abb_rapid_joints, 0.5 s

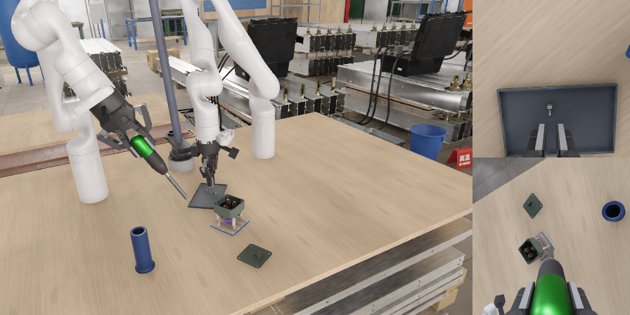R joints 8 4 13 114 -35 61 7, 408 -205 290, 14 47 -87, -22 -84 -49, 32. L joints 86 35 39 122 -38 36 -69, 251 20 62, 0 -1 -100, 77 -64 0, 10. Camera 1184 -330 605, -82 39 -43, 45 89 -3
T_ROB_R: MoveAbsJ [8.2,3.6,13.0,114.3,-34.6,60.7,6.5], vmax, fine, tool0;
T_ROB_R: g_MoveTo 32.2;
T_ROB_L: MoveAbsJ [85.8,34.9,38.9,122.1,-38.3,35.8,-69.5], vmax, fine, tool0;
T_ROB_L: g_MoveTo 10.0;

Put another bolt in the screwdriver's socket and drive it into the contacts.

T_ROB_R: MoveAbsJ [7.9,3.6,13.2,114.3,-35.1,61.0,7.1], vmax, fine, tool0;
T_ROB_R: g_MoveTo 0.4;
T_ROB_L: MoveAbsJ [82.4,37.5,33.8,123.2,-41.5,31.2,-63.5], vmax, fine, tool0;
